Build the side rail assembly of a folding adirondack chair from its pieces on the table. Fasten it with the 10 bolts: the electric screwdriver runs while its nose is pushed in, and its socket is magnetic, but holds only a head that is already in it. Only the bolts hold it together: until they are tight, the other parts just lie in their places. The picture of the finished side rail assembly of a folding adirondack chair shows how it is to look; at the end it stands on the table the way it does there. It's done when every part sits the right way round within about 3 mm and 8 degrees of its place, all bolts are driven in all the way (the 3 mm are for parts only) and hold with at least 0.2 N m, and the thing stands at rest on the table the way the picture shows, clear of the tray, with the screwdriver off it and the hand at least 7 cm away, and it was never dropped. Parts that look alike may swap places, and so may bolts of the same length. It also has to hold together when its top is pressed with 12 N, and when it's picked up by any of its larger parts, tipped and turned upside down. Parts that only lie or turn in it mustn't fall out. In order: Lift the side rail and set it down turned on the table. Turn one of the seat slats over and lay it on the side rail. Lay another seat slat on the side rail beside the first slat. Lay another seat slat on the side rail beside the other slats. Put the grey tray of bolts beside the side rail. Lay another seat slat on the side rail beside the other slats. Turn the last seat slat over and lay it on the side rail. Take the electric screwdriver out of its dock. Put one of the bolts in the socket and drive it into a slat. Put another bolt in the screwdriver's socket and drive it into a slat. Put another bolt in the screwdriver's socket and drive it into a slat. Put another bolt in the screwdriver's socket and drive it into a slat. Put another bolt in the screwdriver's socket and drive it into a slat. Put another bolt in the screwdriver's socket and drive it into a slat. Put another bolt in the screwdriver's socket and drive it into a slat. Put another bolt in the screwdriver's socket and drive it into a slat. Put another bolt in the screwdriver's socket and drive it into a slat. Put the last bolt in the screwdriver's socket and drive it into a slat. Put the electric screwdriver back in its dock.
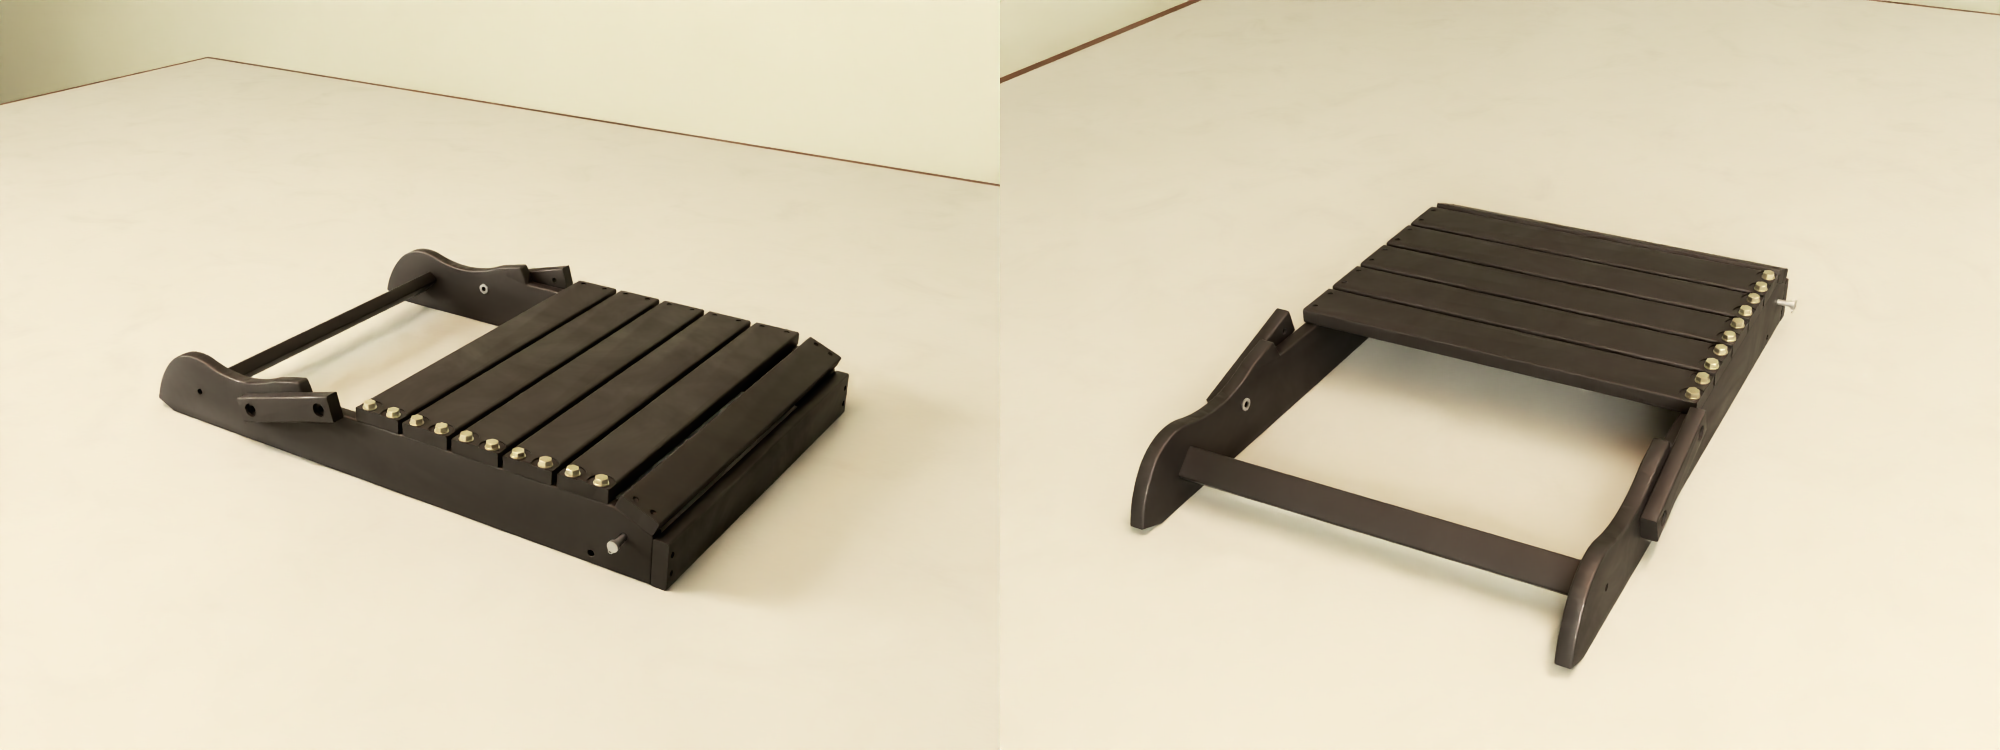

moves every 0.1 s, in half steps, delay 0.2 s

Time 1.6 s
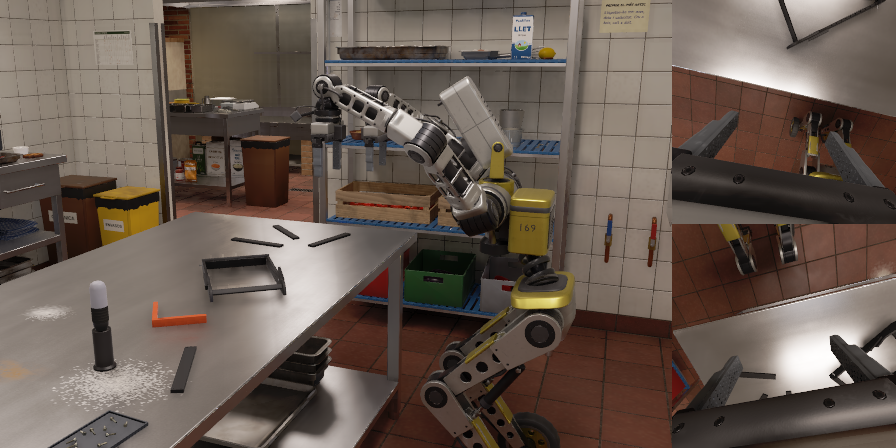C514 R528588770500600500462500407110e575565813 L491577687499600500538500593110e551555663

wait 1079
R500492500 L500492500
R500478500e500478500 L500478500e500478500
R500466500e500464502 L500466500e500464498
R500466500e498462504 L500466500e502462496
R500482500 L500482500
hold
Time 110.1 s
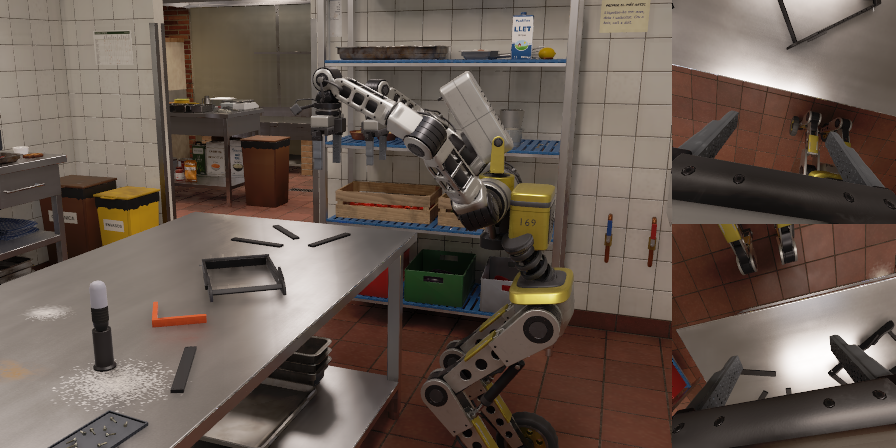C514 R528581770500600500462500407110e575559813 L491571687499600500538500593110e551549663

hold
hold
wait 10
L500498500
L498498498500498502500
L498496498501496506500
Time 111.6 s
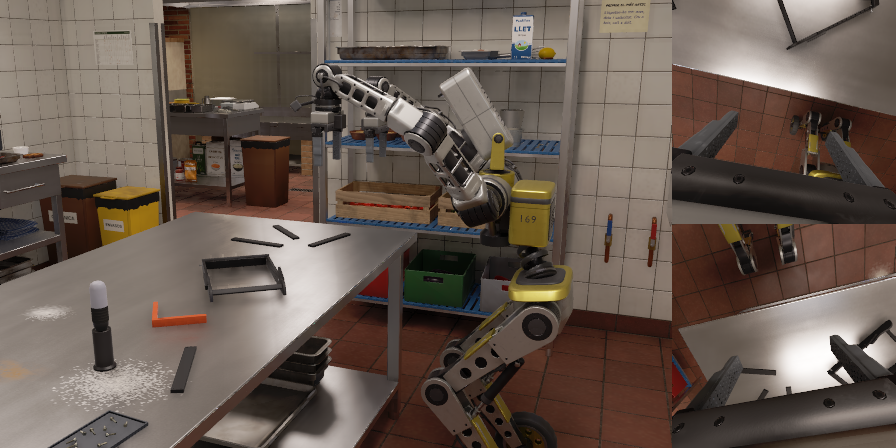C514 R528581770500600500462500407110e575559813 L491570687499600500538500593110e551549664

L498496496501494508500
L497494494501492510500
L495494494501492512500e517492488
L495490492501490514500
L495488492502488516500
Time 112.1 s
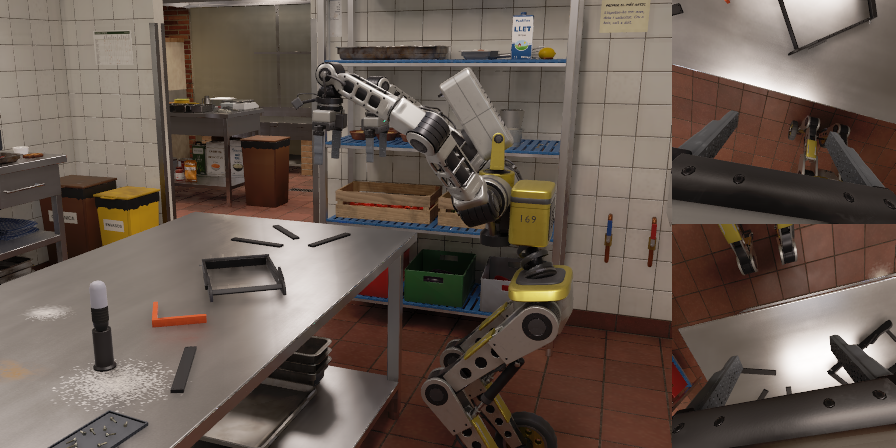C514 R528581770500600500462500407110e575559813 L491569686493600501533502594110e554548661

L493490491504486516500e525494485
L493488491506486517500
L495486490506486521500e530494481
L495484490507484523500
L493482491509482523500e536498478
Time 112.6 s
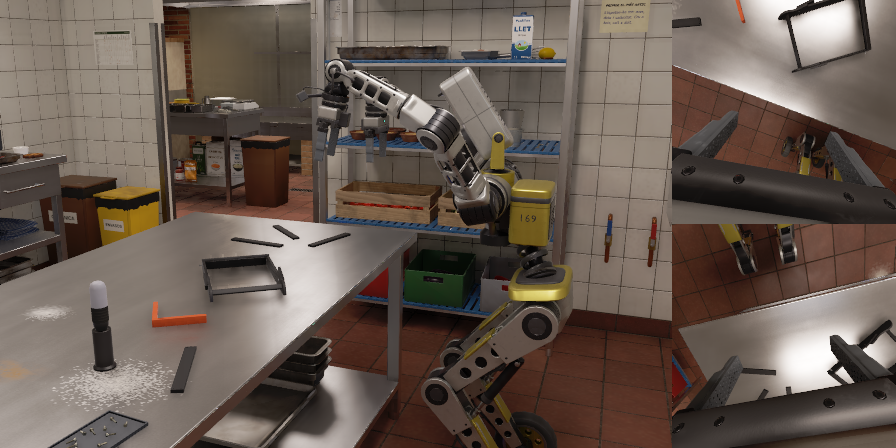C514 R528581770500600500462500407110e575559813 L489566684478597502522503598110e560547657

L493482489513482525500
L495482488515482525500e541502473
L495482488515482527500
L497478490517482528500e545506473
L497480492521484528500e547510471
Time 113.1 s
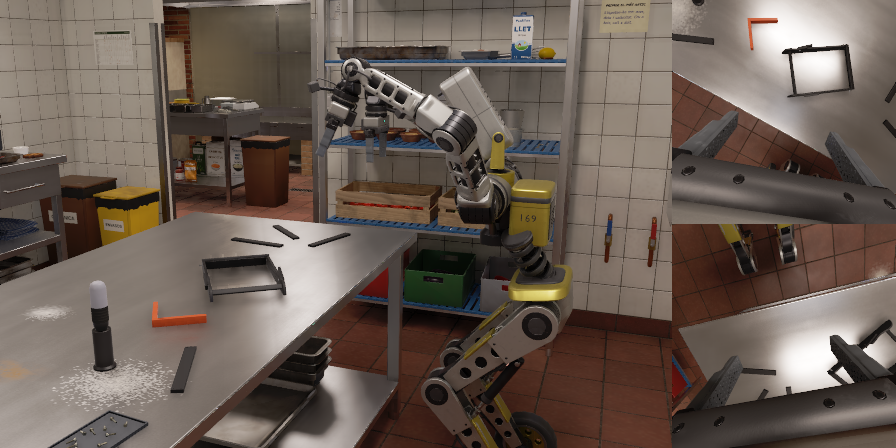C514 R528581770500600500462500407110e575558813 L487561681456590507505495600110e570547650

L499478494523484530500
L497478494527484531500e545518467
L495478492532484533500e547520469
L491474493536486534500e545526469
L483474494538488536500e537532468
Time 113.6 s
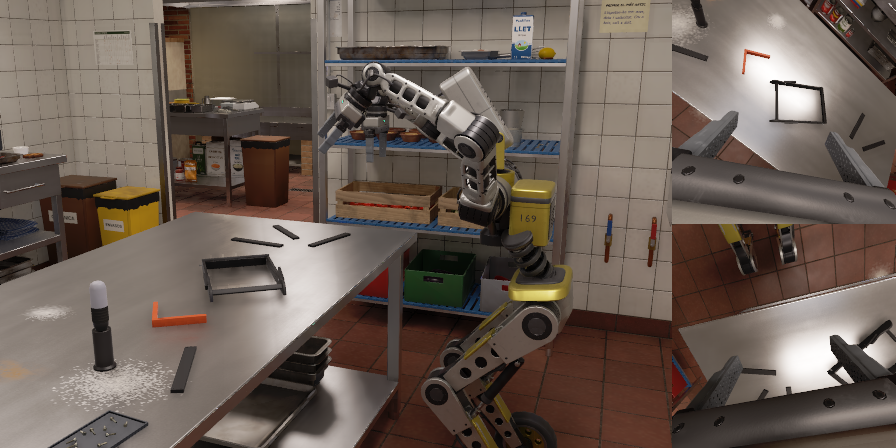C514 R528581770500600500462500407110e575558813 L487555679432571516494473596110e582551641

L477474490538490536500e529534471
L472472487538492536500e523534473
L470472481538494536500e517532474
L468472479538496536500
L469472477536498538500e508532479
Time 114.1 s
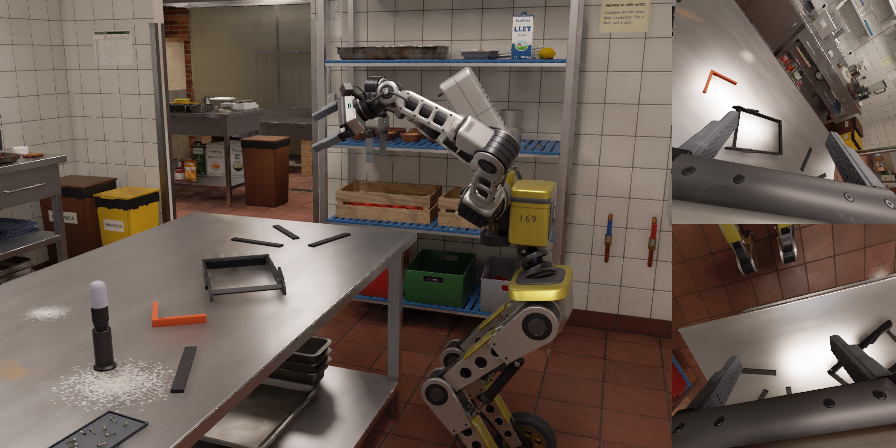C514 R528581770500600500462500407110e575558813 L481548676412537528500440580110e590560634

L473474475534500539500
L479474474534502539500
L485474473532504539500
L493478477532506539500
L502482480532508539500
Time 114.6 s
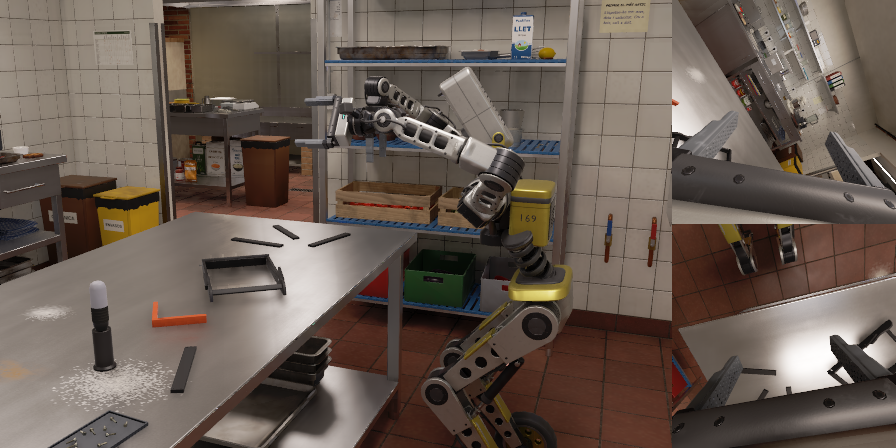C514 R528581770500600500462500407110e575558813 L474541670406495534524421556110e590569628

L512484483532512539500e499526488
L521486486530516539500e495534487
L529490489530518539500e493534487
L537496492530520539500e491532489
L546500495529522541500
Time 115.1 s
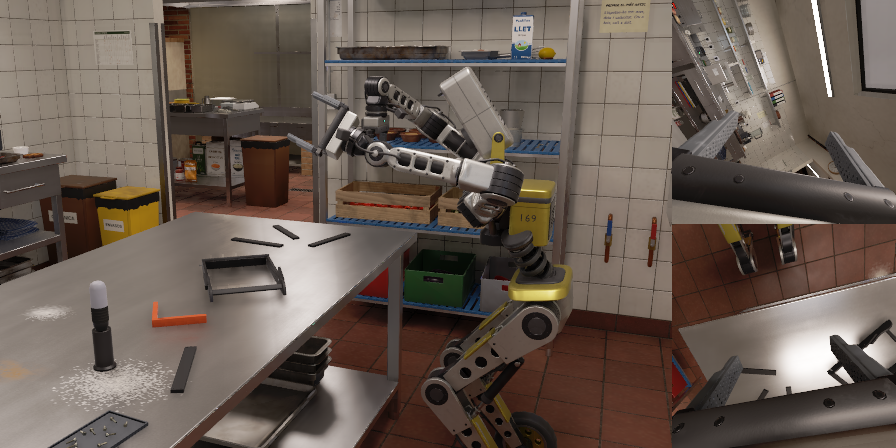C514 R528581770500600500462500407110e575559813 L477537665419454536557423528110e589576625

L554508498523524544500
L561516508517526546500
L569528521508524551500
L569544545492518559500e455552495
L562556570477510563500e441560498
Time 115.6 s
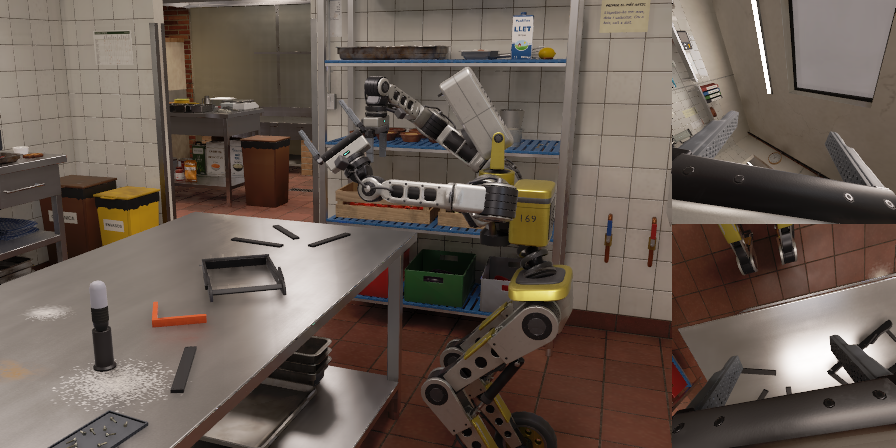C514 R528581770500600500462500407110e575559813 L491540665453420537585448497110e585586623

L546562588467500564500
L535566599460492563500e431544511
Re498498502 L525572604460488563500
L521576604460486563500
L519580605463488564500
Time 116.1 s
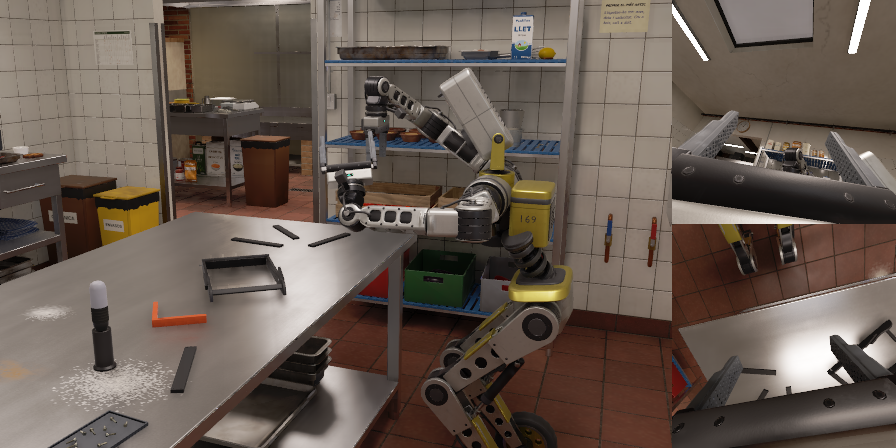C514 R528581770500600500462500407110e575559813 L505556685501419559600501500110e568598625

L517586603463490566500
L514588597465494568500e437518533
Re500500500 L514590589467496570500e439504535
L513596583469500572500
L509602584466504578500
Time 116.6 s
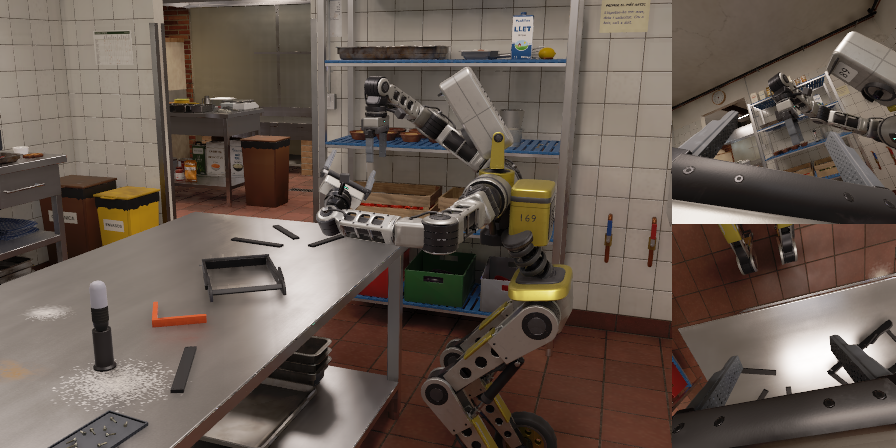C514 R528580770500600500462500407110e575558814 L509577712534453581581558499110e552604632

L504598574470510576500e442486544
L500596556473512569500
L495592547473516567500e456484541
Re501506494 L488590537475518565500
L481582530475520565500e462478542
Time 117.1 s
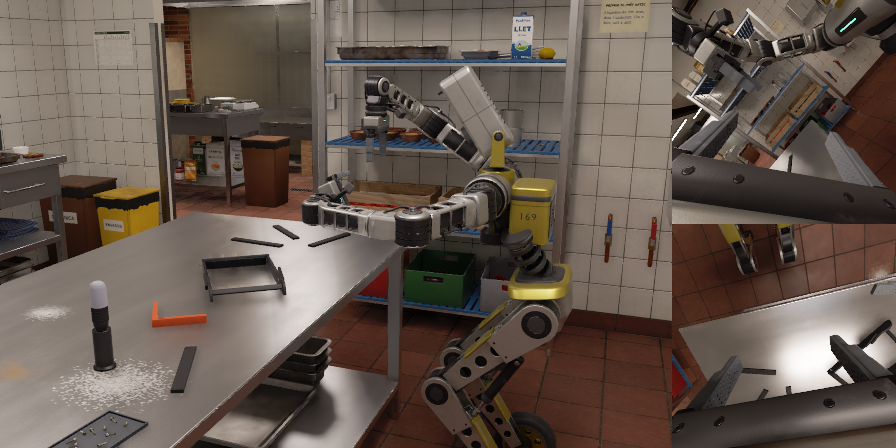C514 R528581770500600500462500407110e575558814 L511603730555505583528593476110e538602644

Re502504496 L476576521474522561500
L471566513476526559500e470468543
L464566506476526555500
L460548502475526553500
L459544496475526549500
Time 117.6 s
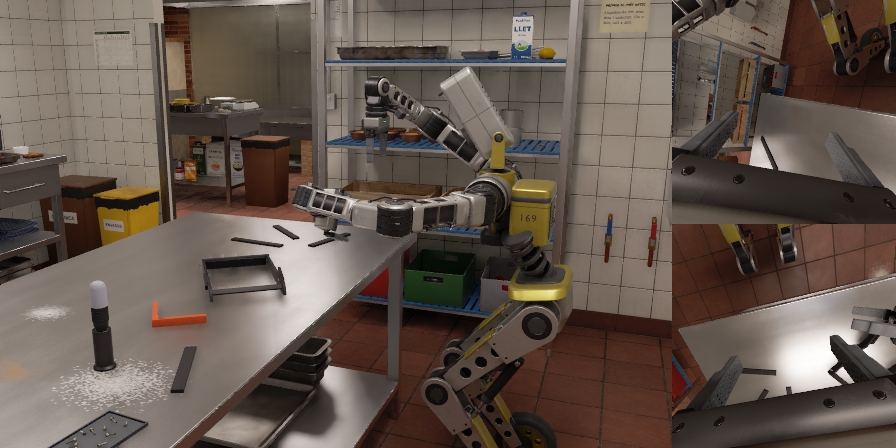C514 R528581770500600500462500407110e575559813 L505624736555553565468585457110e529596655

L455536493477526547500e484472536
L455528491476526543500
L455518489476524539500
L455512489478522537500
L456508487477522533500
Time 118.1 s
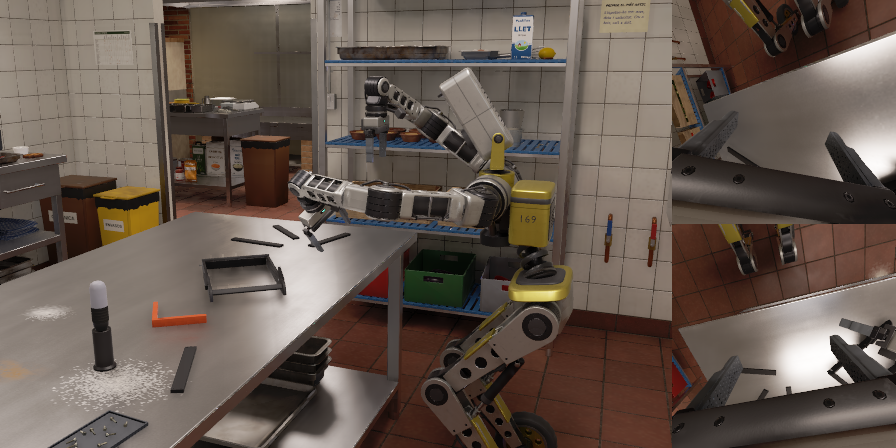C514 R528581770500600500462500407110e575559813 L493634735537585538427552456110e525590665

L459502488479520530500
L461496488481518526500
L464494488480516524500
L469492489482516520500
L471492491486514518500
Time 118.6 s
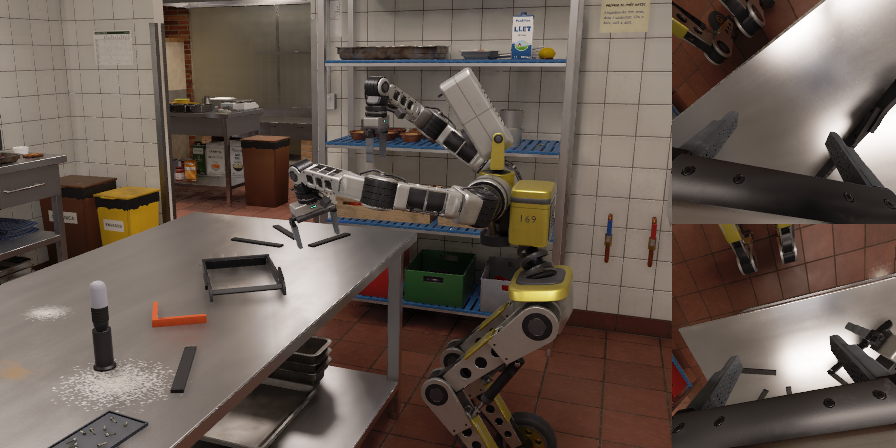C514 R528581770500600500462500407110e575559813 L482634731516597515409521464110e523585672

L475492491488510515500
L479492494489508513500
L485492496491506509500
L490494497493504507500
L494496497496502504500
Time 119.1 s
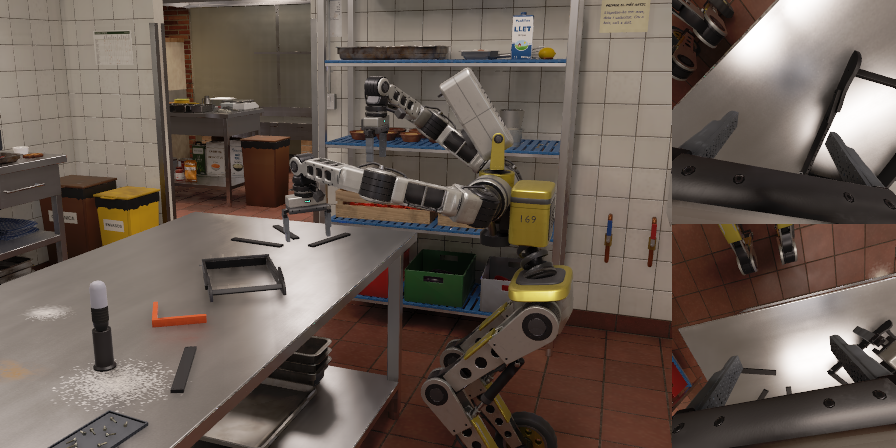C514 R528581770500600500462500407110e575559813 L475632729503600502404503473110e523583676

L496498498498502502500
hold
L500500500
hold
hold
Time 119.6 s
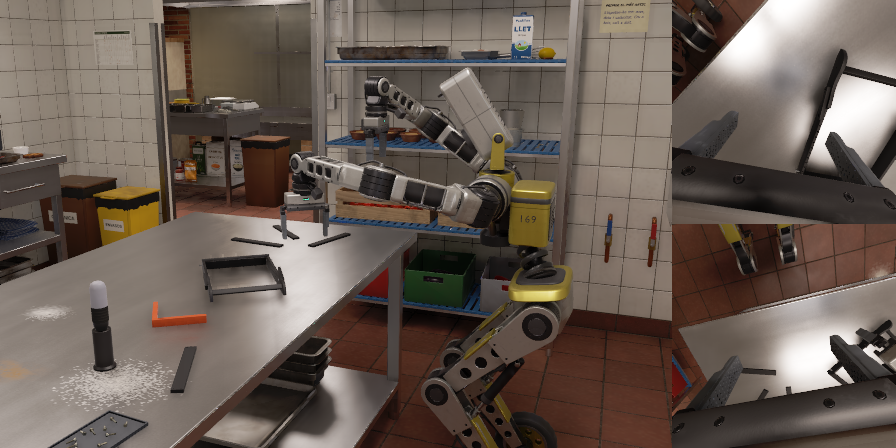C514 R528581770500600500462500407110e575559813 L474631729500600499403500475110e523582677

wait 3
R498500500500498502500
R494500501500496504500
R490502503501494506500
R484502504501490508500
R480502504501486510500
R476502505501482514500
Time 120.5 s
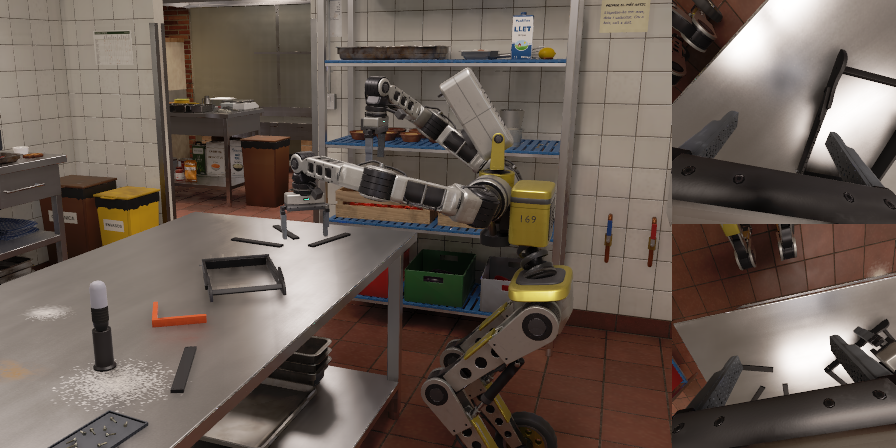C514 R526581771496600501467499406110e575559814 L474631729500600500403500475110e523582677

R473502507502478518500
R467502508504476520500
R463500508506472521500
R459498508509468525500
R455494511511466527500
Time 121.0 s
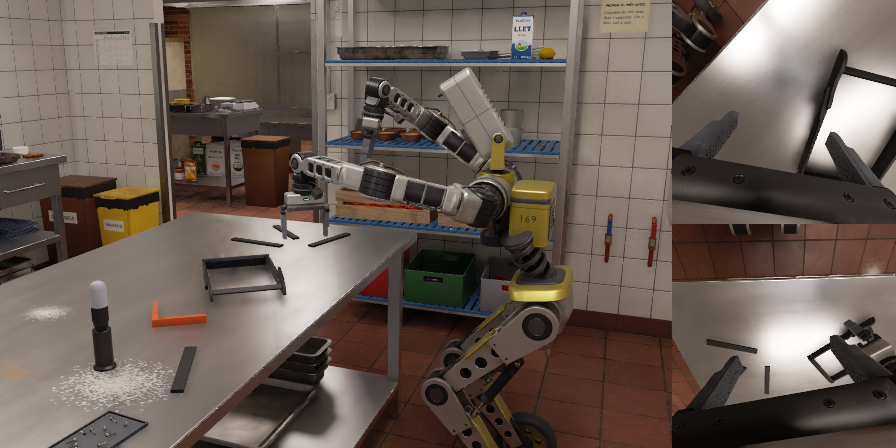C514 R518582772480598501487499401110e576560816 L474631729500600500403500475110e523582677

R453490511513464529500
R451486511518460532500
R449480513522456536500
R447476514528454537500
R447470512532452539500
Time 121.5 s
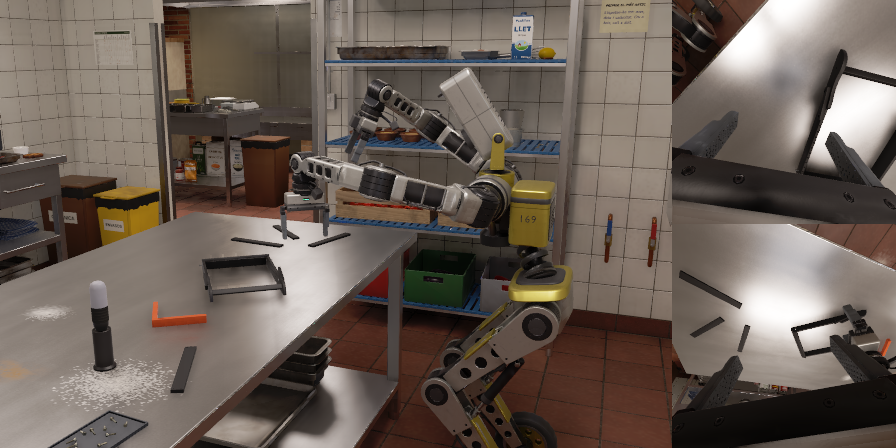C514 R505578776453588503522515403110e576561821 L474631729500600500403500475110e523582677

R449464510536450540500e501510524
R451458509543450542500
R454452507549450545500e503512524
R460444504557450546500
R466438500563450548500e505512526
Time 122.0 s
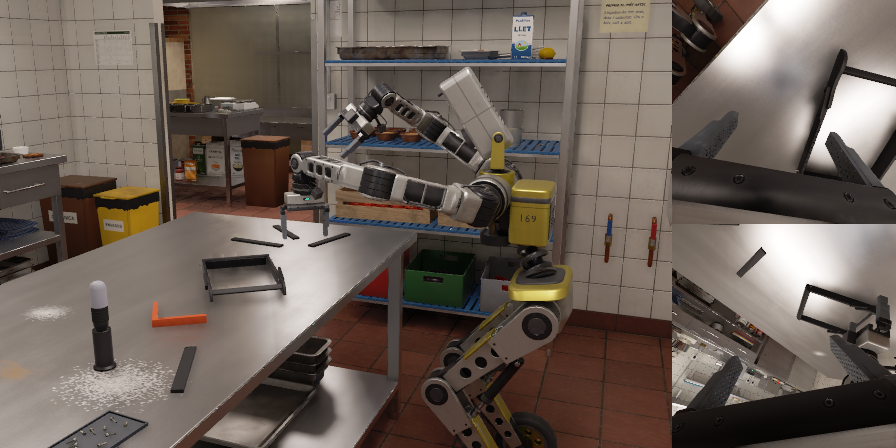C514 R492568778423563502547559434110e577563827 L474632729500600500403500475110e523582677

R474432497568454551500
R481430492574456552500e505514528
R492426485580460554500e505516526
R504426479583464558500e507518525
R515426474587468561500e509516527
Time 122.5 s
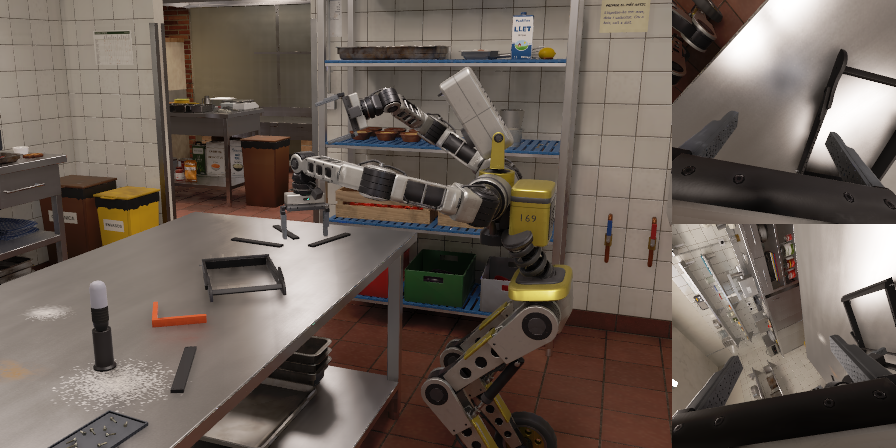C514 R486550777403523493523597506110e579566833 L474631729500600500403500475110e523582676

R527426471591472565500e511514529
R542424463596476572500e513512531
R562426455601478580500e520510534
R577434452596478584500
R583454453581476578500
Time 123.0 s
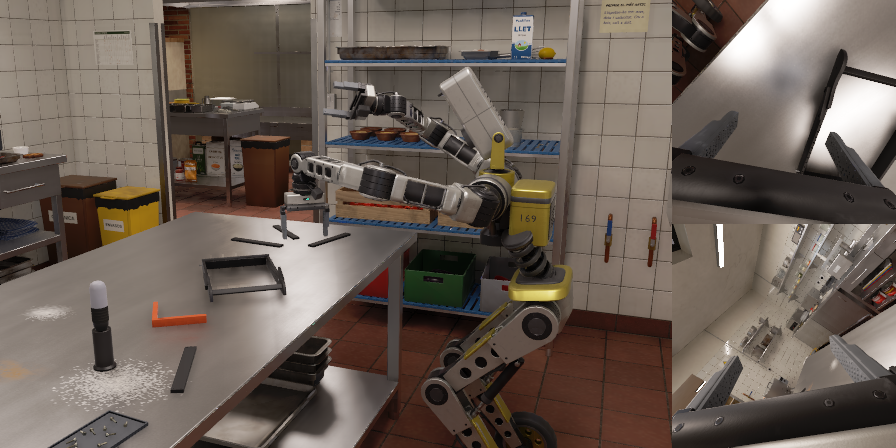C514 R495530768408478468461551577110e583569841 L474631729500600500403500475110e523582676

R584480459569474565500
R583504465564472553500
R579528471565472543500
R576552478566472537500
R571570488566474533500e545492527
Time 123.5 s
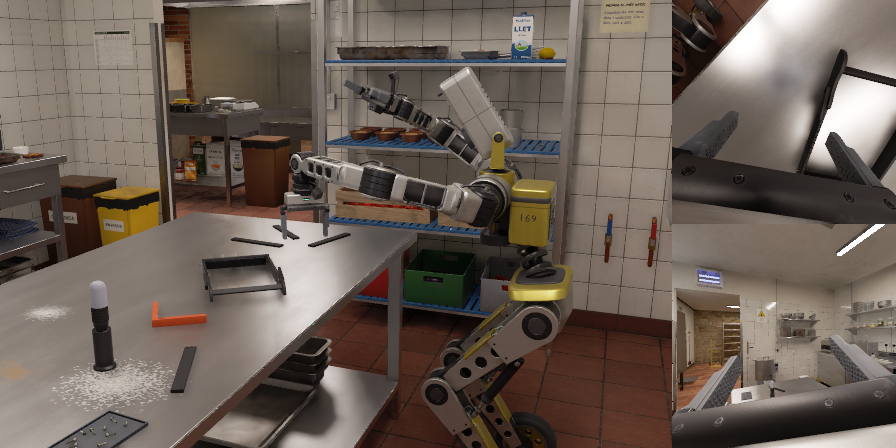C514 R517527757439468428436466569110e593568850 L474632729500600500403500475110e523582676

R564590501567476527500
R558604516571478521500e543498526
R556610530570478517500
R549614545568482513500
R545616560567484507500
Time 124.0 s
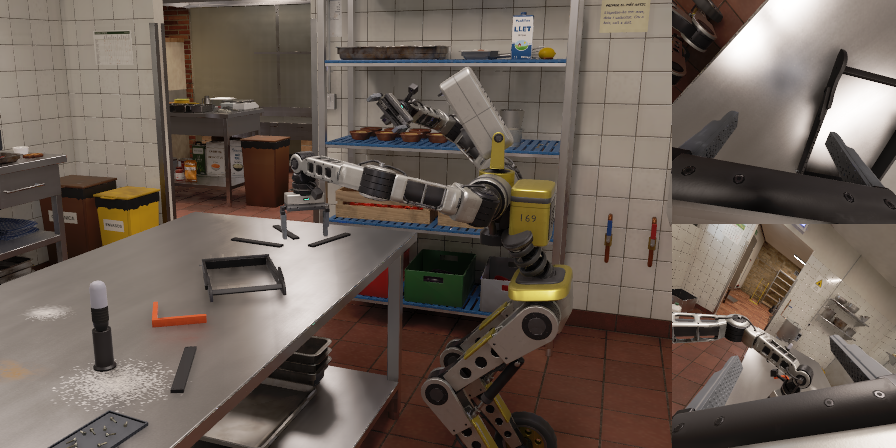C514 R534551759461509409440422518110e605567857 L474631729500600500403500475110e523582676

R542612572567486503500
R539608582564488499500
R538602590562490497500
R538592594558490494500
R539582598555492490500
